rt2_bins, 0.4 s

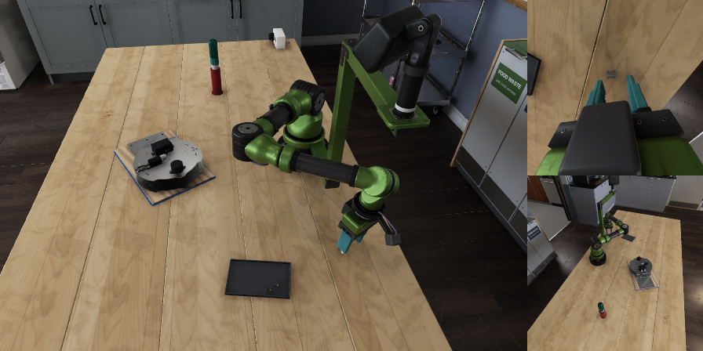R -34 399 41, 9 -13 -99, -84 -54 -1, 41. Camera 250 957 765, -9 -75 -65, -99 13 0

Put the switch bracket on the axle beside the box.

0 131 134 126 136 136 111 144
